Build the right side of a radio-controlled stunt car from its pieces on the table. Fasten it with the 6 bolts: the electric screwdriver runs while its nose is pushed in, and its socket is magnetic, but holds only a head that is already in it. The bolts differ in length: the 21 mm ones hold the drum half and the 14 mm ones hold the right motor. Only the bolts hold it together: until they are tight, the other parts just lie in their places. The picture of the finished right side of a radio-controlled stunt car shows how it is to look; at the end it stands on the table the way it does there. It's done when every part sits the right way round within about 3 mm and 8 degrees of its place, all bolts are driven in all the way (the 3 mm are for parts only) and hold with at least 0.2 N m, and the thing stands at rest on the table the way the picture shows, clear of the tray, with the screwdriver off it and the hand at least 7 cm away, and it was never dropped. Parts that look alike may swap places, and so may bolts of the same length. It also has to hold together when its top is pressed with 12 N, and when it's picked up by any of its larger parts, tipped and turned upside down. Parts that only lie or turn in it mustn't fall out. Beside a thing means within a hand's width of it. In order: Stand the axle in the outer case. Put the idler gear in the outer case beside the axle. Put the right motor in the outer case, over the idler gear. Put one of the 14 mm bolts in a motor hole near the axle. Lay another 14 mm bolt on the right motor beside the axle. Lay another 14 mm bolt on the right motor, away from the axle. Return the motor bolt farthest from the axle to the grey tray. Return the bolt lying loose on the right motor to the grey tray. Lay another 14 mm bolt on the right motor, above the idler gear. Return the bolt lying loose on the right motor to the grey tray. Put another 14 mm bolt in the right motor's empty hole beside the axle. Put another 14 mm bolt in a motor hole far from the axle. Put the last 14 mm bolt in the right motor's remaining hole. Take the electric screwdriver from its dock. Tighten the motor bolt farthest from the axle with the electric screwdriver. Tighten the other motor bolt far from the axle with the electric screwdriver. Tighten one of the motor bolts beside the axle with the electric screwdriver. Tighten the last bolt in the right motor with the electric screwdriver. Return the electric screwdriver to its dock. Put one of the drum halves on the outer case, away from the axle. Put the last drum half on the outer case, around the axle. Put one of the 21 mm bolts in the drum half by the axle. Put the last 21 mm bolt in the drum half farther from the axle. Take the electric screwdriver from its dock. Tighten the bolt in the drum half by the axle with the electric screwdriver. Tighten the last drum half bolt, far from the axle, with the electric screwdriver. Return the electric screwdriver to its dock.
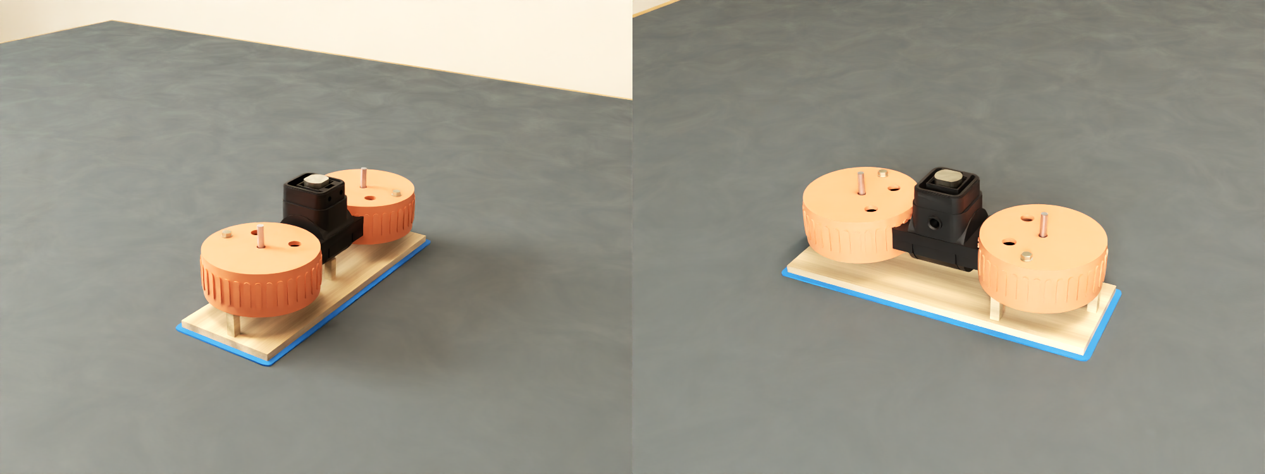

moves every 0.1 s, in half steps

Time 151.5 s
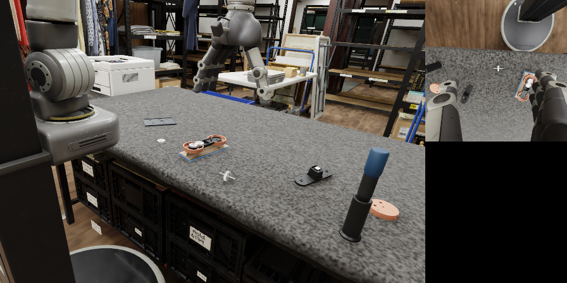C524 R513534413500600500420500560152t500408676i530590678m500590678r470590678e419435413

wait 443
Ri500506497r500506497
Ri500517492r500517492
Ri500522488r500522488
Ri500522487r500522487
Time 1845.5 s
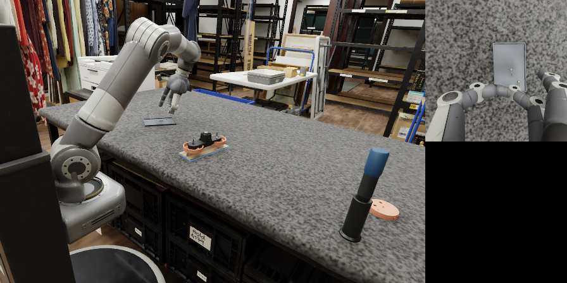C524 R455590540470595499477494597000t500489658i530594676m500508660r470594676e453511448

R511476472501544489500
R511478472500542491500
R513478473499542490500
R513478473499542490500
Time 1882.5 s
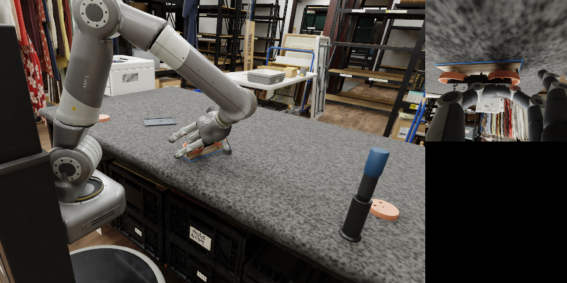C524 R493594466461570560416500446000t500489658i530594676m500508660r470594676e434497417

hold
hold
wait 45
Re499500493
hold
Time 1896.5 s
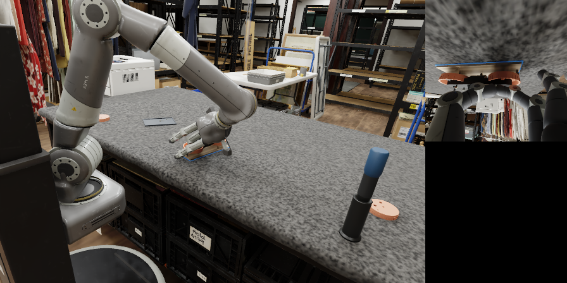C524 R493595466461570560416500446000t500489658i530594676m500508660r470595676e434497416

Rt500501500i500517491m500499500r500520489
Rt500496500i500520489m500505500r500520488
Ri500516489r500516489
Ri500513490r500511491
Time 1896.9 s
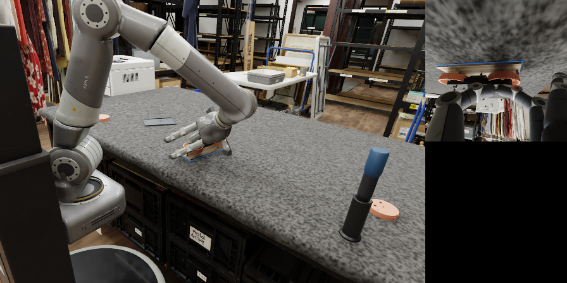C524 R493595466461570560416500446002t500486658i530618663m500512660r470620662e434497416

Rt500498500i500505495r500507494
Ri500503497r500503497
Ri500503497r500505496
Ri500504497
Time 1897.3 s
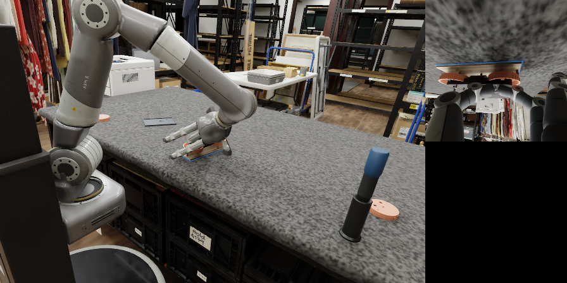C524 R493595466461570560416500446004t500485658i530616664m500513660r470623659e434497416

hold
R500498500i500506495
Ri500505496
R500494500498500499500i500505496
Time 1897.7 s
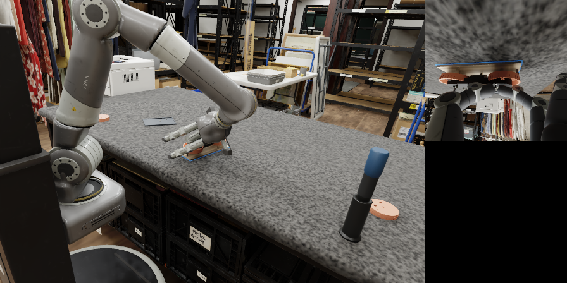C524 R493594466461570559416500446004t500485658i530622659m500513660r470625657e434497416

R501488498496500495500
R501482498492500493500
R501480498488502493500i500502498
R500482500486500492500
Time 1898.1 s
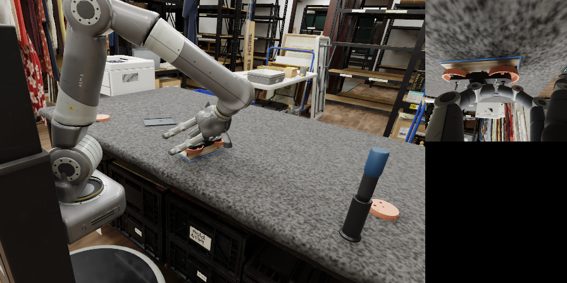C524 R493591465465576554416500446004t500485658i530623659m500513660r470625657e429495416

R500486500490500492500
R501492498494500494500
hold
hold
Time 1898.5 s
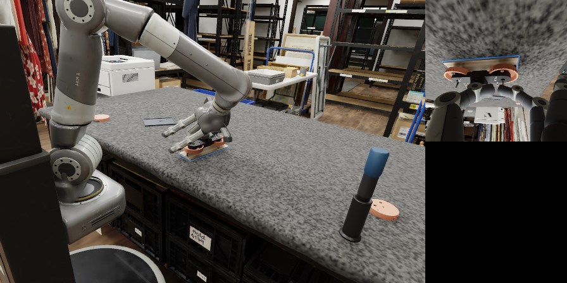C524 R493589465468580551416501446004t500485658i530623659m500513660r470625657e426495416

hold
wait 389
R500490500e502492501
R500476500e502476501
R500462500e503460499
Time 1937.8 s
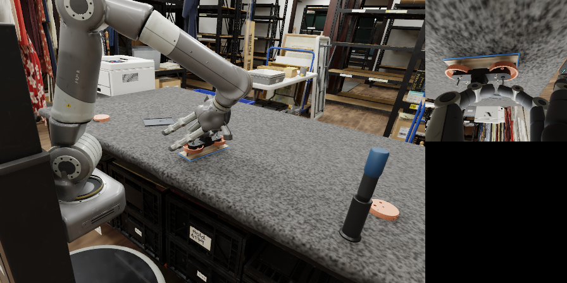C524 R493587465468579551416501446004t500485658i530623659m500513660r470625657e426492417

R500452500e503450499
R500444500e502442501
R500442500e502438501
R500446500e504436500
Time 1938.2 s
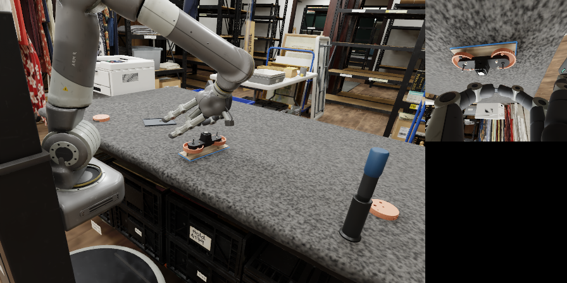C524 R493575465468579551416501446004t500485658i530623659m500513660r470625657e425482416

R500454500e509438500
R500466500e509446500
R500482500e508462502
hold
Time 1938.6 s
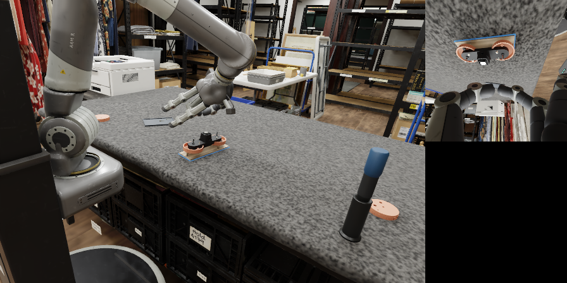C524 R493567465467579551416501446004t500485658i530623659m500513660r470625657e426473416

hold
hold
hold
hold
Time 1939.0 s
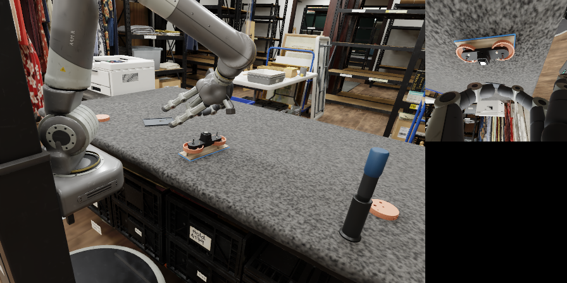C524 R493567465468579551416501446004t500485658i530623659m500513660r470625657e426472417

hold
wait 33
B499500500
B490500500
B475500500
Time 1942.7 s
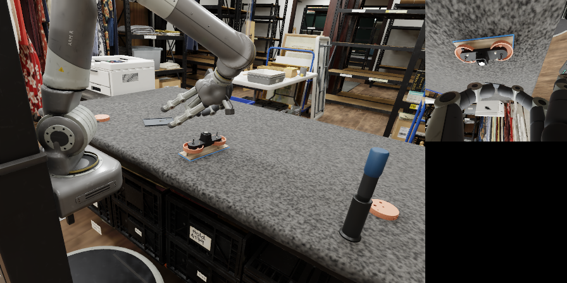C524 R491567463467580551416500446004t500485658i530623659m500513660r470625657e425472415

R496496495500500500500 B462500500
B456500499
R500500500 B459500499
B470500500
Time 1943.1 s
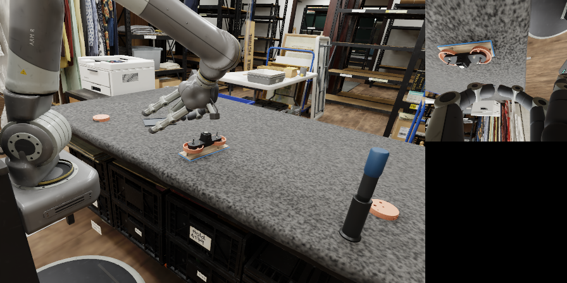C524 R480567448467579551416500446004t500485658i530623659m500513660r470625657e414472401

B486500500
R502502505 B497500503
R498502508 B501500509
R492500511500496500500 B500500516
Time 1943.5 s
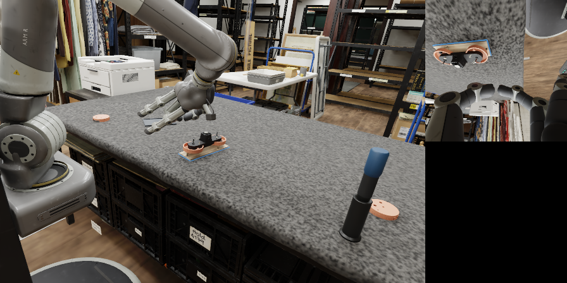C524 R478567449466579551417500444004t500485658i530623659m500513660r470625657e412472399

R489498517500494500500 B500500523
R488500518500494500500 B500500529
R485500519500494500500 B500500535
R484500516500494500500 B500500541
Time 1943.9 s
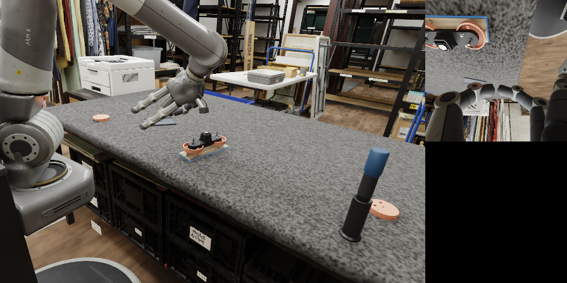C524 R467567461459579545426500433004t500485658i530623659m500513660r470625657e410472402

R486498517500494500500 B500500547
R487500516500496500500 B500500553
R486500513500496500500 B500500558
R484500512500494500500 B500500562
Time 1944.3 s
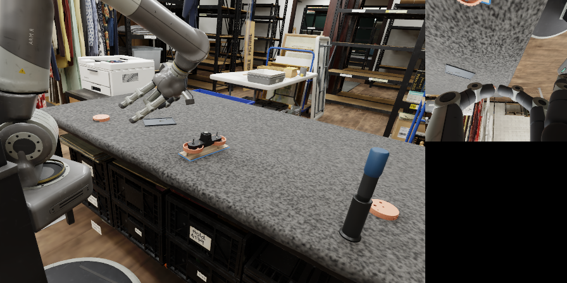C524 R450567477451579536441500419004t500485658i530623659m500513660r470625657e406472406

R485500510 B500500566
R486500508500496500500 B500500570
R487498507500496500500 B500500574
R489500508500496500500 B500500577
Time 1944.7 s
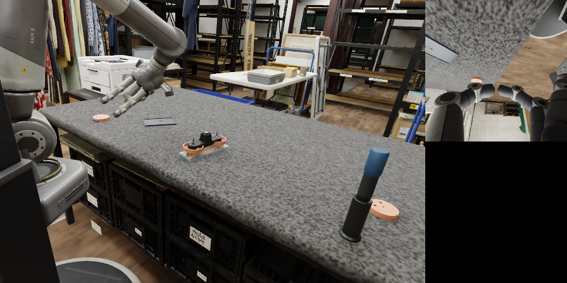C524 R424567490444580522464500407004t500485658i530623659m500513660r470625657e400472411

R490500506 B500500579
R492500502500498500500 B500500581
R493498501 B500500582
R493500501 B500500583
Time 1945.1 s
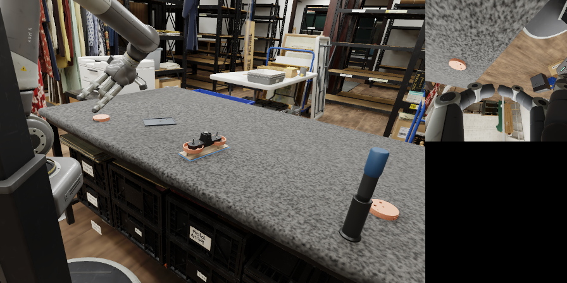C524 R395567497440580506489500401004t500485658i530623659m500513660r470625657e393472414

B500500583
R497500501500498500500 B500500583
B500500582
R500500500 B500500581
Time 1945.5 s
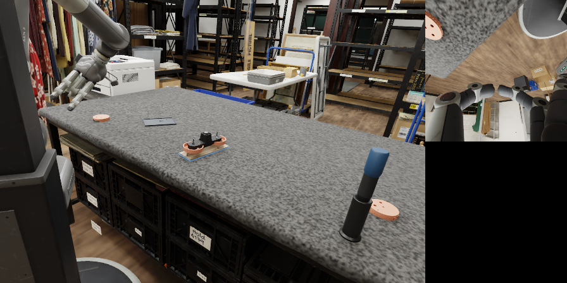C524 R365567496440580490516500401004t500485658i530623659m500513660r470625657e385472415

R503500499500502500500 B500500579
R507500499 B500500576
R509498500502502501500 B500500573
R510498503502502501500 B500500570
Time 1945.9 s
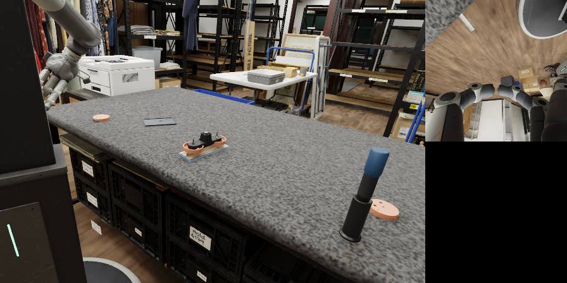C524 R341567489443579478537501407004t500485658i530623659m500513660r470625657e378472414

R511500504500504500500 B500500566
R512502507 B500500561
R512500507500504500500 B500500556
R514500508500504500500 B500500552
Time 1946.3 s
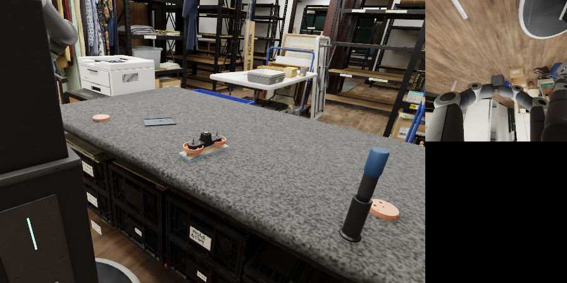C524 R325567481448580469551500414004t500485658i530623659m500513660r470625657e372472413

R517500507500504500500 B500500546
R518500510500504500500 B500500540
R517498511500506500500 B500500534
R517500511500506500500 B500500528
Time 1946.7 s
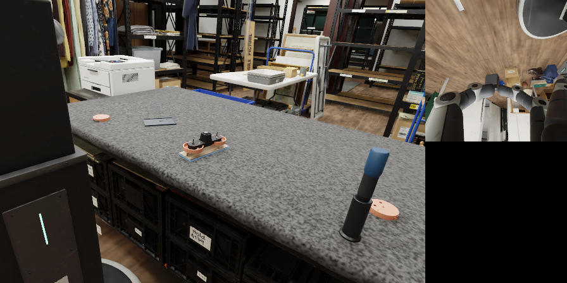C524 R317567476450580465558500418004t500485658i530623659m500513660r470625657e369472412

R518500512500506500500 B500500522
R518500512500506500500 B500500515
R520500513500506500500 B500500508
R520500513500506500500 B497500502
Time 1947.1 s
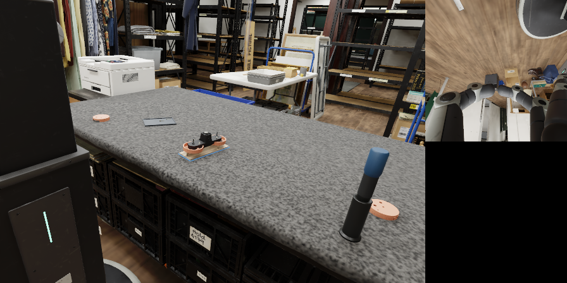C524 R318567476450580465557500418004t500485658i530623659m500513660r470625657e369472411

R517500511500504500500 B488500500
R514498508500504500500 B474500499
B460500499
R506498501 B449500499
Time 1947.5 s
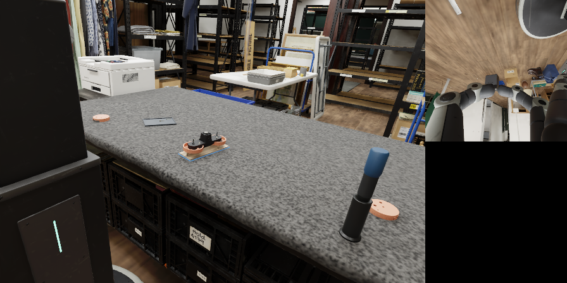C524 R331567470449579466555500417004t500485658i530623659m500513660r470625657e378472405

B443500499
B442500499
B445500499
B452500499
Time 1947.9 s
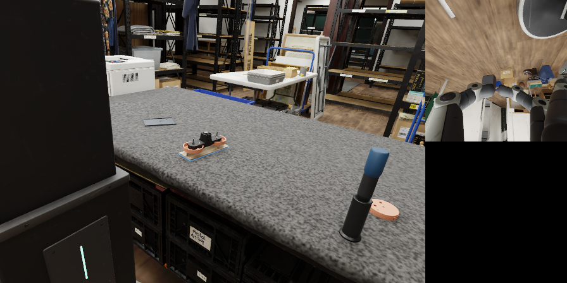C524 R351567456449579467555500416004t500485658i530623659m500513660r470625657e398472391

B462500499
B475500500
R496502500 B490500500
R497502501 B498500497
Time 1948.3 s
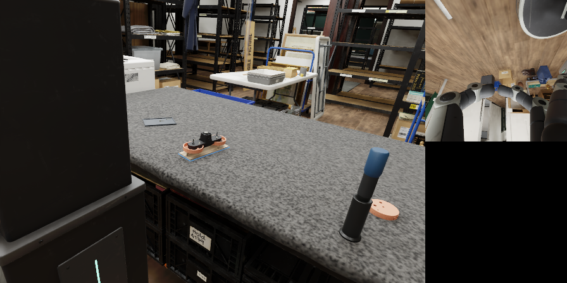C524 R358567450449579467555500416004t500485658i530623659m500513660r470625657e407472384

R504502505 B501500491
R514498508500504500500 B501500483
R518500512500506500500 B500500476
R519500511500506500500 B500500470
